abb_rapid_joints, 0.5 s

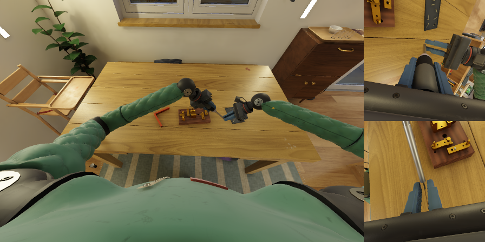R joints 33 67 -58 119 -87 54 -54, 578 -261 119, 0 62 -78, 100 0 0, 13. L joints 42 26 -61 120 64 -67 75, 577 -147 216, 0 -71 -71, 0 -71 71, 31. Torso joints 777. Camera 132 -1 763, 54 3 -84, 4 -100 0
T_ROB_R: MoveAbsJ [33.4,67.4,-57.6,119.3,-87.2,54.4,-53.8], vmax, fine, tool0;
T_ROB_R: g_MoveTo 12.5;
T_ROB_L: MoveAbsJ [42.4,26.5,-61.4,119.8,64.0,-67.2,75.1], vmax, fine, tool0;
T_ROB_L: g_MoveTo 30.8;
Set_torso [777.2];

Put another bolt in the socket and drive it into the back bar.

T_ROB_R: MoveAbsJ [39.8,64.6,-59.0,114.2,-86.7,72.2,-71.6], vmax, fine, tool0;
T_ROB_R: g_MoveTo 17.5;
T_ROB_L: MoveAbsJ [53.1,22.4,-65.3,113.4,65.6,-83.2,79.0], vmax, fine, tool0;
T_ROB_L: g_MoveTo 21.1;
